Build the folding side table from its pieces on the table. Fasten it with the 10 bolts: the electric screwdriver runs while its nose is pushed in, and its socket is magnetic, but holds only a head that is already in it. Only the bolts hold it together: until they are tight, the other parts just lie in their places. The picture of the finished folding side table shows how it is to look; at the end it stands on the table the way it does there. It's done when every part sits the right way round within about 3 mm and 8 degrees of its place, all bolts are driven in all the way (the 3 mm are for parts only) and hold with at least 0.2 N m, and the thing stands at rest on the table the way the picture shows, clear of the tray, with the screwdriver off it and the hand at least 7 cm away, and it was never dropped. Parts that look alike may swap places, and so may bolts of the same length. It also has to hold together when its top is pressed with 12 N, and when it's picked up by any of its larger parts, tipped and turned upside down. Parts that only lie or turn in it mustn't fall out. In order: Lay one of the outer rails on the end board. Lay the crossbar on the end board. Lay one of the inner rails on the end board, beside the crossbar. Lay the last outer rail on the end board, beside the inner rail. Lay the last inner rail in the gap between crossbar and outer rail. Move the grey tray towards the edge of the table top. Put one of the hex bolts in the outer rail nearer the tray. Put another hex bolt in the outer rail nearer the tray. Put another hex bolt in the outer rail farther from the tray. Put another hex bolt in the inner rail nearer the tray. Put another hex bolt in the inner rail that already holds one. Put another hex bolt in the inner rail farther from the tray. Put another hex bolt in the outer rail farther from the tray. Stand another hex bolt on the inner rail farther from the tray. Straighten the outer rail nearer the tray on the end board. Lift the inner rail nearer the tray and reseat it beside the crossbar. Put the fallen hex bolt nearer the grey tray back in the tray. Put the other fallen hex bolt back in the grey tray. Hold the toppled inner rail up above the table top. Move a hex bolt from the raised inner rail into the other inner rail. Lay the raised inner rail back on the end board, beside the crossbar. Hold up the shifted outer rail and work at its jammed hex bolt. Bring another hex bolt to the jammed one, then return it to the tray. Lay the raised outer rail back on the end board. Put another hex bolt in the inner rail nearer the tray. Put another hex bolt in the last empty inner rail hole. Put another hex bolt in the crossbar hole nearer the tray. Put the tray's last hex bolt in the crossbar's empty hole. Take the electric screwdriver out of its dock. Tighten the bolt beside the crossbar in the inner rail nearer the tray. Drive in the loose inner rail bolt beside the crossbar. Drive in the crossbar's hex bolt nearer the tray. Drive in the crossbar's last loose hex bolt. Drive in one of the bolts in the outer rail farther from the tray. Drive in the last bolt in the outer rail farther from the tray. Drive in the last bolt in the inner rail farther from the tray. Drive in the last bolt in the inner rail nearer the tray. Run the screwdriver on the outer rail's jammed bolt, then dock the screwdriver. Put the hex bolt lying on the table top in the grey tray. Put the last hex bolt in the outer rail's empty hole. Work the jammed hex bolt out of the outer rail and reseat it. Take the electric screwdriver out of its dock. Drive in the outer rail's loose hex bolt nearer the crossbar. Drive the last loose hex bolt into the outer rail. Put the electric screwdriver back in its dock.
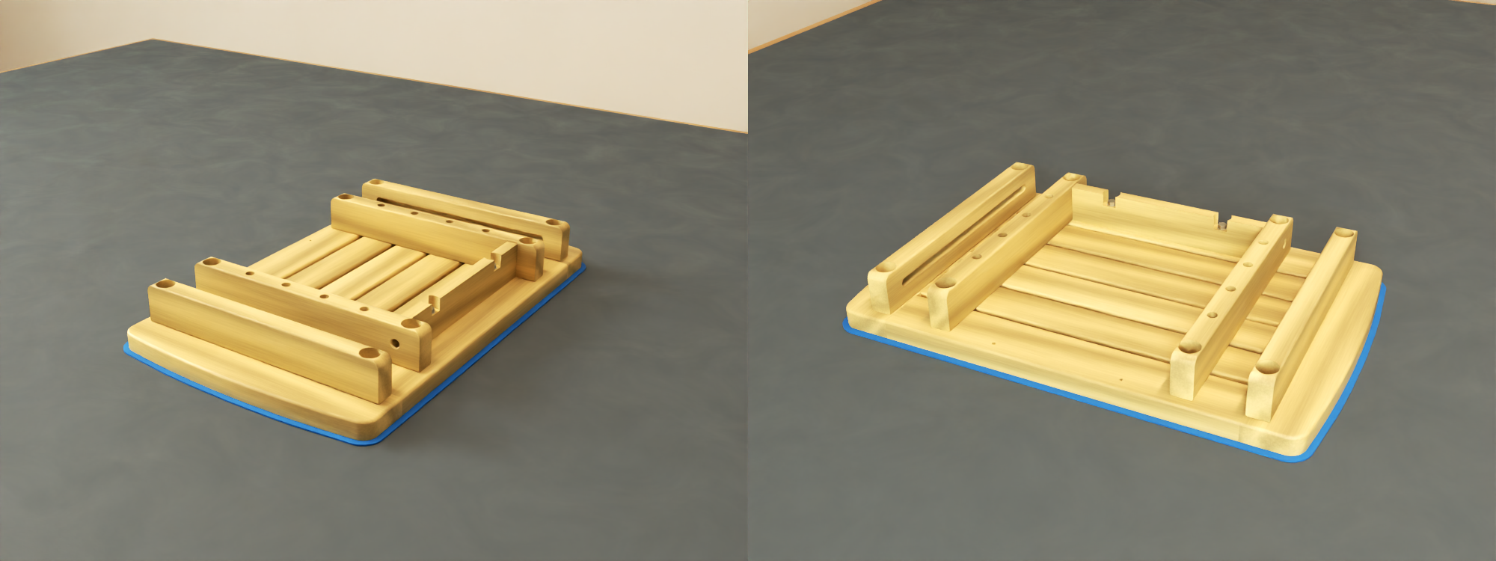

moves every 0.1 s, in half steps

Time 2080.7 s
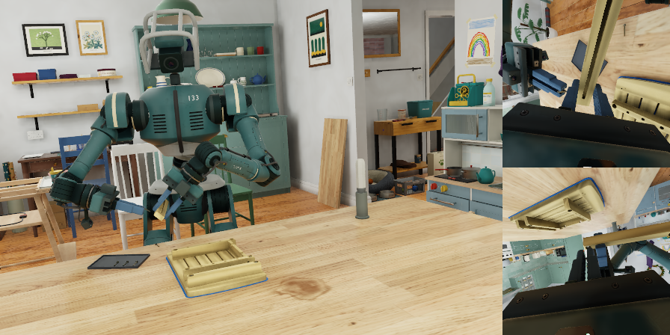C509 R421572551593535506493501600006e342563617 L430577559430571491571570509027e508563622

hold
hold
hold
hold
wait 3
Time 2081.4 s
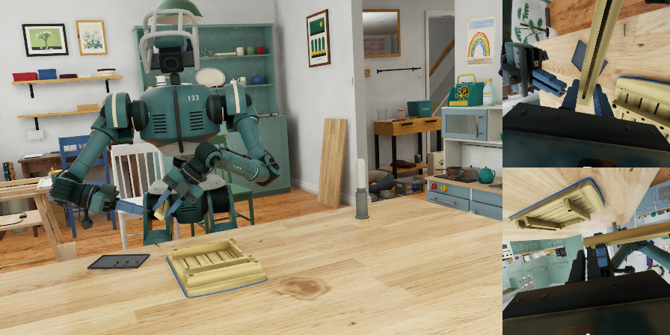C509 R421572551593535506493501600006e342563617 L430577559430571491571570509027e508563622

hold
hold
hold
hold
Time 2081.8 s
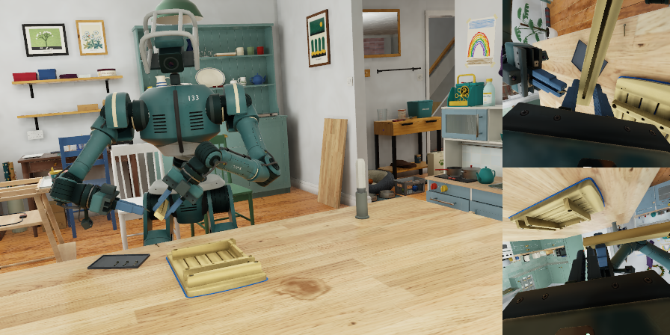C509 R421572551593535506493501600006e342563617 L430577559430571491571570509027e508563622

hold
hold
hold
hold
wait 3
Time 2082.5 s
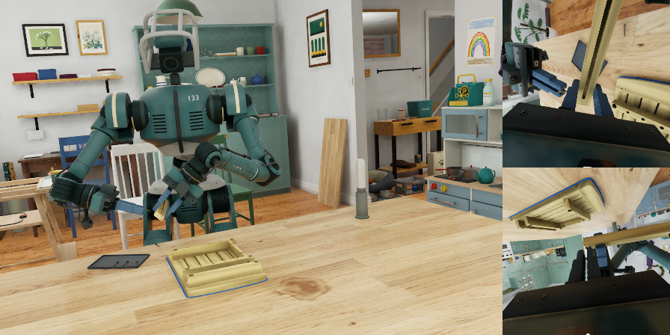C509 R421572551593535506493501600006e342563617 L430577559430571491571570509027e508563622

hold
hold
hold
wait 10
R497498500
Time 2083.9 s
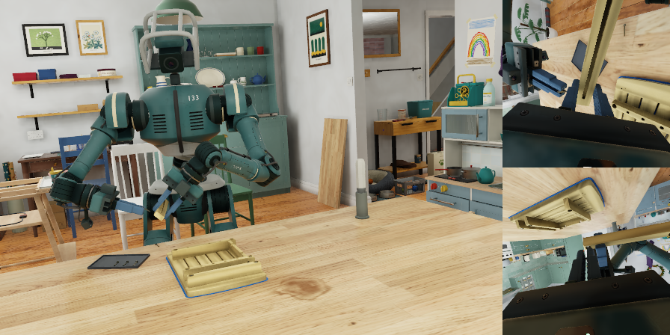C509 R421572551593535506493501600006e342563617 L430577559430571491571570509027e508563622

R496496499
R493492500497500500500
R488488499492500501500
R484488498482502504500
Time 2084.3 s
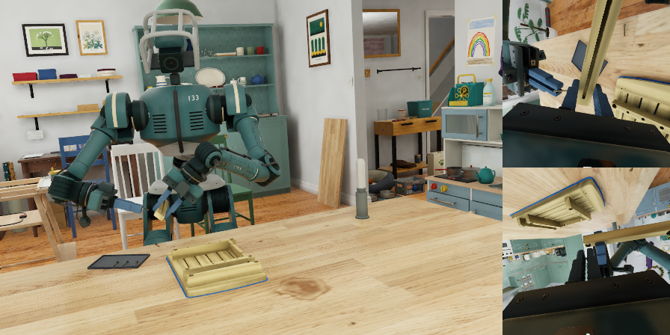C509 R419570551593536505493504600006e341563617 L430577559430571491571570509027e508563622

R481492498472502507500
R478494499467502507500
R477496497465502506500
R477498497464502508500
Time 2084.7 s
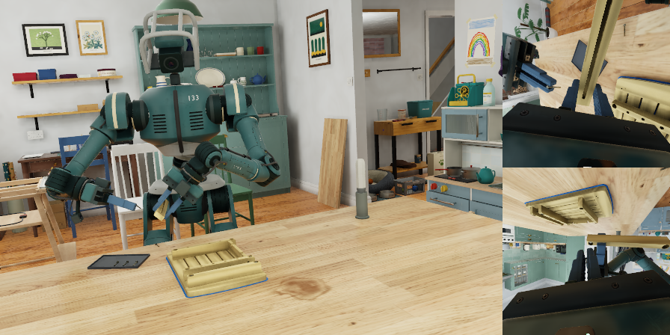C509 R415569550592540495494526596006e336563621 L430577559430571491571570509027e508563622

R477502500464502511500
R476504502466500512500
R478504503465500513500
R478506503465500513500
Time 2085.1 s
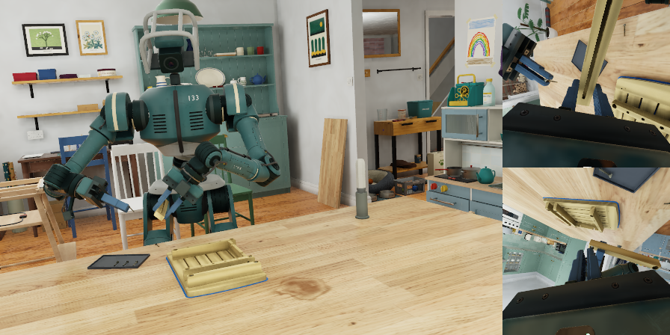C509 R410569550588545483491550586006e331563626 L430577559430571491571570509027e508563622

R479510504466500515500
R479510504468500516500
R481510505468500516500
R481512508467498517500
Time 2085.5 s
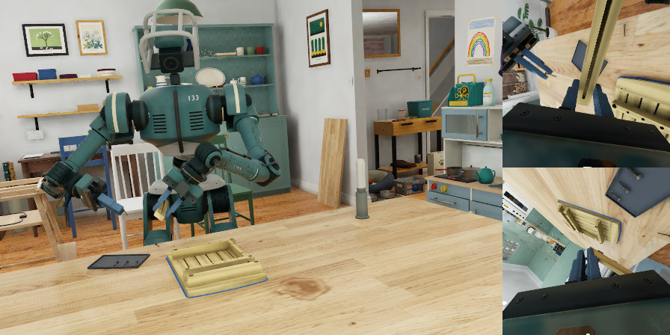C509 R405571551583549471484569571006e326562632 L430577559430571491571570509027e508563622

R484514508468498519500
R484514508468498519500
R484514508470498520500
R484516508470498520500
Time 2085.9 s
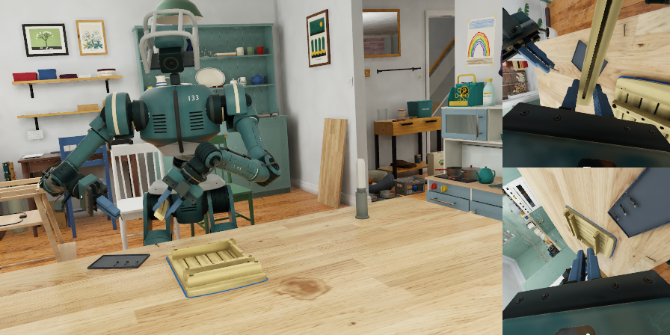C509 R402574553576552461472581552006e322561638 L430577559430571491571570509027e508563622

R487516508469498521500
R487518508470498523500
R487518508472498524500
R487518508473498525500
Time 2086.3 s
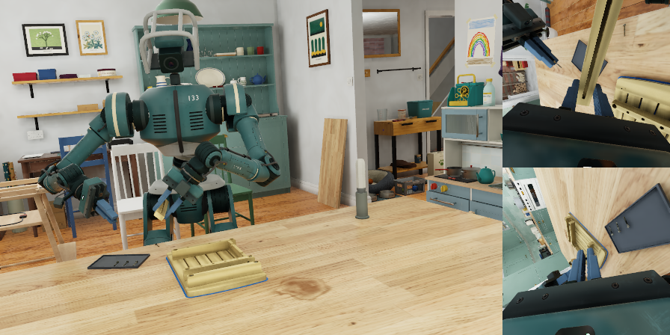C509 R399577555569553451460584535006e319560644 L430577559430571491571570509027e508563622

R486518509473498525500
R486518509473496525500
R487518508475496526500
R487518508477498527500
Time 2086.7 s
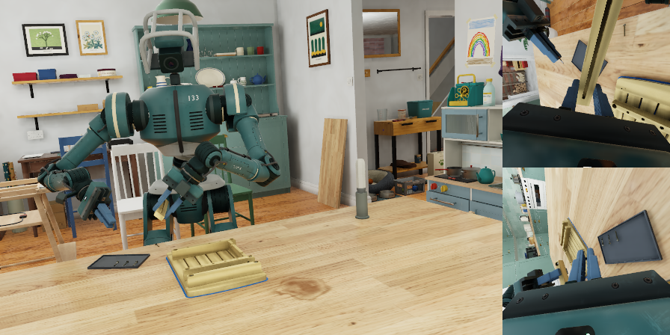C509 R396582557559555441441580515006e317559648 L430577559430571491571570509027e508563622

R488518509477498527500
R490518507475496529500
R490520507477496530500
R490520507480498530500
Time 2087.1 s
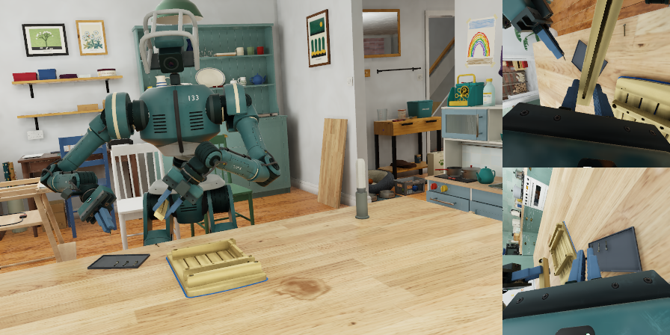C509 R393586559549555432425566500006e317561652 L430577559430571491571570509027e508563622

R491520506480498530500
R492520504481498531500
R491520506481498531500e517520521
R492520507483498532500
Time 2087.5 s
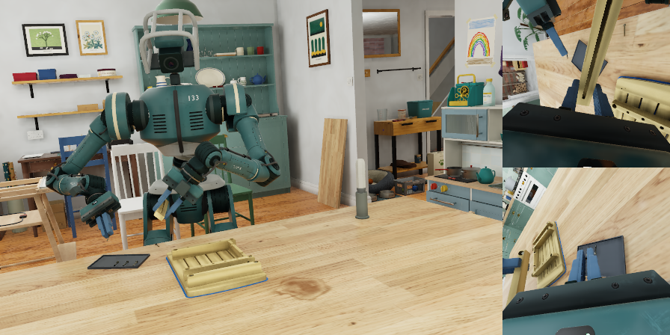C509 R392590559539555426413549491006e320564656 L430577559430571491571570509027e508563622

R492520507482496534500
R492520504485496534500
R490522503485498534500e519518517
R492522504486498532500
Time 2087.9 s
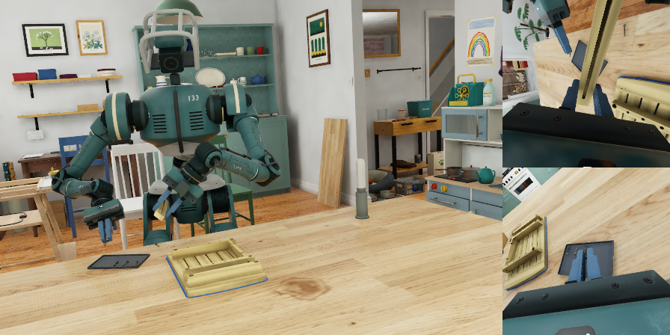C509 R390595561526552419404522484006e324568660 L430577559430571491571570509027e508563622

R494522505489498532500
R495522504492500524500
R498520503495500516500
R499516502497500510500
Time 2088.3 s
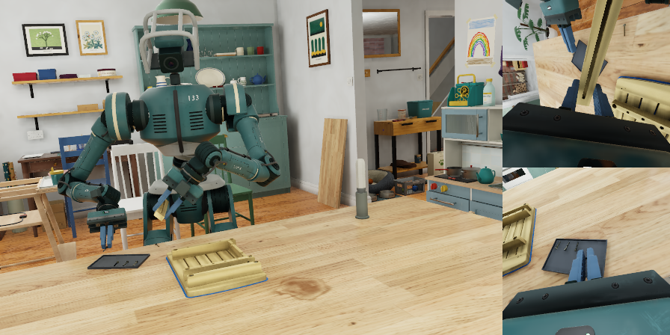C509 R388599562517551415402502482006e327571662 L430577559430571491571570509027e508563622

R500512500
R500508500
hold
hold
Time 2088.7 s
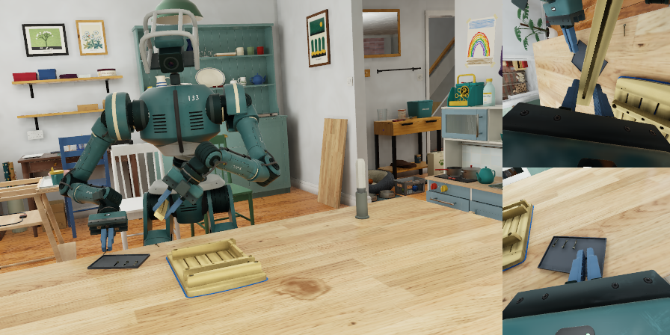C509 R388601562516550415402500482006e328571662 L430577559430571491571570509027e508563622

hold
hold
hold
hold
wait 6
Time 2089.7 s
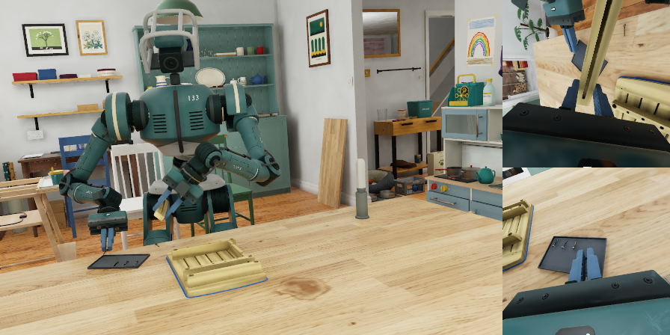C509 R388601562516550415402501482006e328571662 L430577559430571491571570509027e508563622

hold
hold
hold
hold
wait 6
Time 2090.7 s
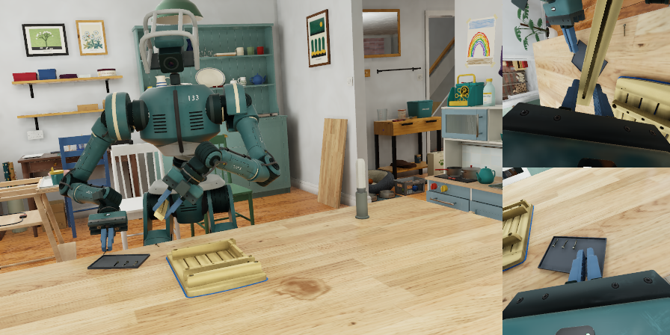C509 R388601562516550415402501482006e328571662 L430577559430571491571570509027e508563622

hold
hold
hold
hold
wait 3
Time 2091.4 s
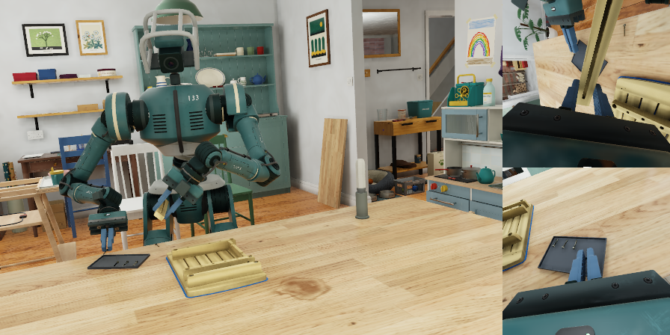C509 R388601562516550415402501482006e328571662 L430577559430571491571570509027e508563622

hold
hold
hold
hold
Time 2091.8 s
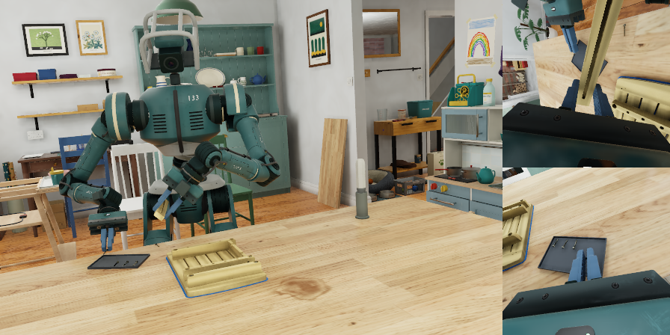C509 R388601562516550415402501482006e328571662 L430577559430571491571570509027e508563622

hold
hold
hold
hold
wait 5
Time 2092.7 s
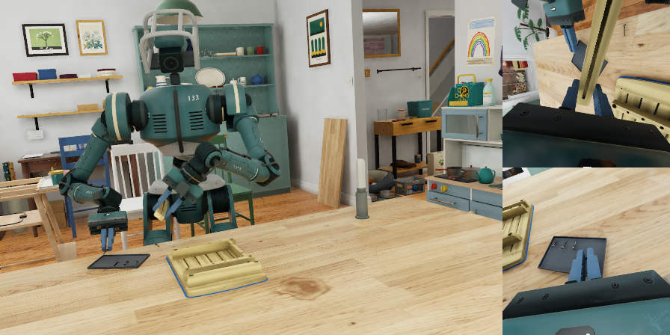C509 R388601562516550415402501482006e328571662 L430577559430571491571570509027e508563622

hold
hold
hold
hold
hold
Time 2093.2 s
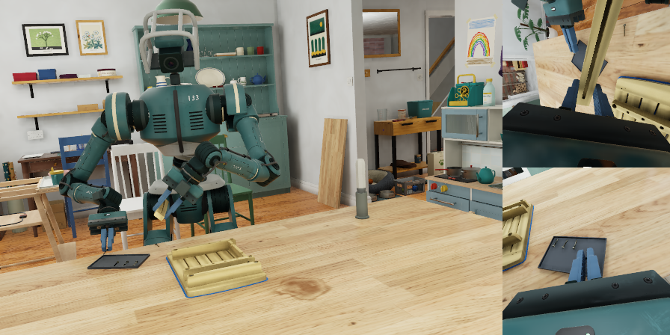C509 R388601562516550415402501482006e328571662 L430577559430571491571570509027e508563622

hold
hold
hold
hold
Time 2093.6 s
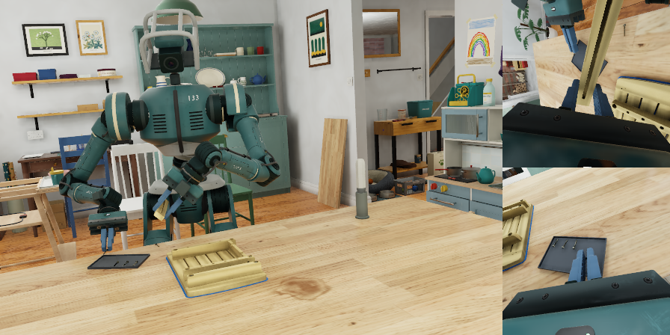C509 R388601562516550415402501482006e328571662 L430577559430571491571570509027e508563622

hold
hold
hold
hold
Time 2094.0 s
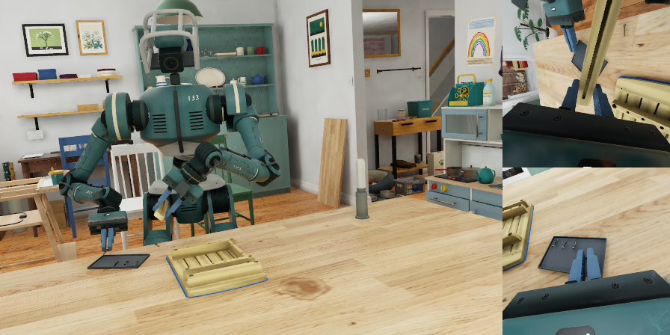C509 R388601562516550415402501482006e328571662 L430577559430571491571570509027e508563622

hold
hold
hold
hold
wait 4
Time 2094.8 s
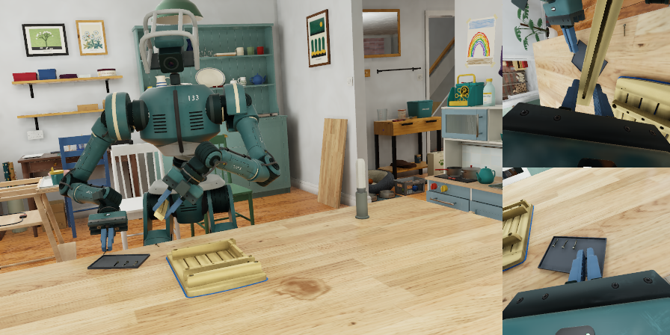C509 R388601562516550415402501482006e328571662 L430577559430571491571570509027e508563622

hold
hold
hold
hold
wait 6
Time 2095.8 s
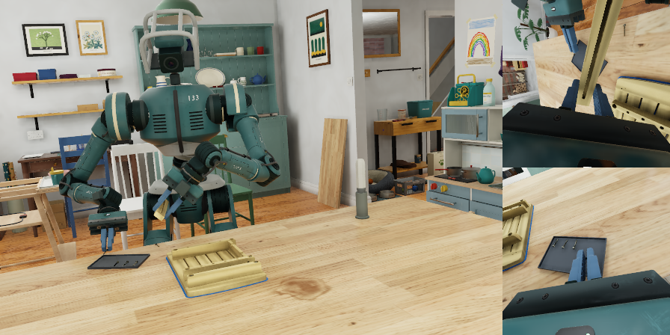C509 R388601562516550415402501482006e328571662 L430577559430571491571570509027e508563622

R498500499
R501502496
R502504491
R503504490
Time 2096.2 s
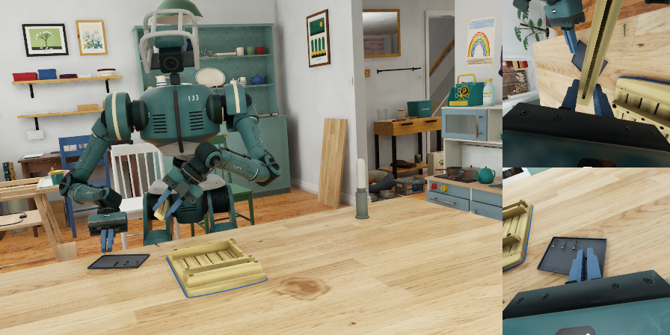C509 R389602560516550415402501482006e328571662 L430577559430571491571570509027e508563622

R503504490
R502504491
R502504491
R503504490
